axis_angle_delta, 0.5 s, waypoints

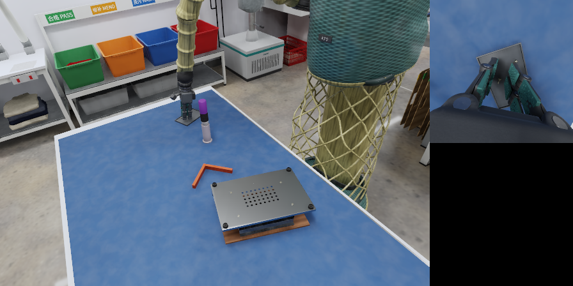R 616 -503 38, 11 -4 -99, -33 -94 0, 25. Base. Camera 1186 671 831, -42 -67 -61, -81 59 -9

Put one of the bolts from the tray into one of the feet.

position: -0.1 -0.2 -0.6; rotation: 0.33 -0.28 0.90 0.5; gripper: 1.3
base: 0.0 0.0 0.0
